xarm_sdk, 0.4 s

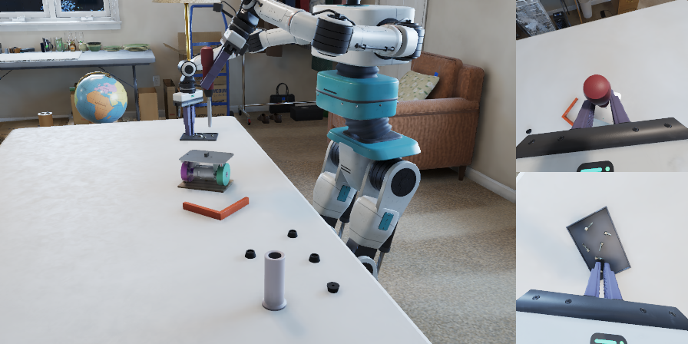R 471 -538 20, 0 0 -100, 84 54 0, 8. L 563 15 317, 55 -15 -82, -26 -97 0, 30. Base. Camera 981 1400 572, -36 -87 -34, -92 39 0
right.set_servo_cartesian([471.0, -538.0, 19.9, 179.8, 0.1, 122.8])
right.set_gripper_position(55)
left.set_servo_cartesian([562.5, 15.5, 317.3, 179.8, -34.4, -14.8])
left.set_gripper_position(202)
base.move(0.0, 0.0, 0.0)

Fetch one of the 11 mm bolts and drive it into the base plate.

right.set_servo_cartesian([475.4, -535.7, 29.1, 179.8, 0.0, 106.3])
right.set_gripper_position(39)
left.set_servo_cartesian([562.1, 15.6, 318.4, 179.8, -34.5, -14.8])
left.set_gripper_position(135)
base.move(-0.1, -0.1, 0.0)
